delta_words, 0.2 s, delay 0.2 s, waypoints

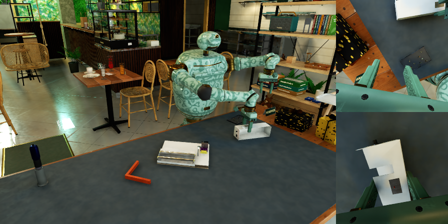R 500 685 1355, -1 100 -1, -22 0 97, 55. L 654 494 1521, 0 100 0, -99 0 16, 51. Base. Camera 1505, 0 39 92, 100 0 0

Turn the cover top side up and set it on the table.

R left 1 up 50 tipaway 0 close 10 L right 0 tipaway 0 B500500500
